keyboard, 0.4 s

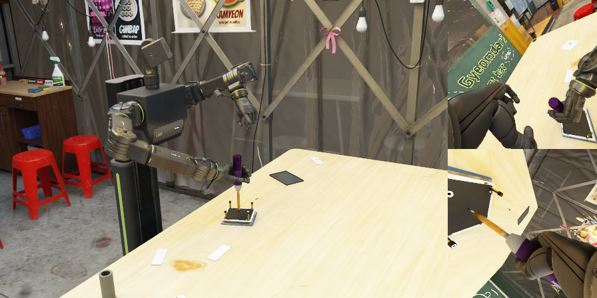R 57 679 1672, 93 31 -17, 13 15 98, 0, tips 12 39 102, 18 43 103, 4 38 101, -10 41 103, -23 39 90. L 55 491 1729, 1 100 0, -43 0 90, 30, tips 13 -10 91, 13 -69 91, 6 -37 62, -9 -34 55, -18 -33 50. Base. Camera 837, -1 31 95, 100 5 0

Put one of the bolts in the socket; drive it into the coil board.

-
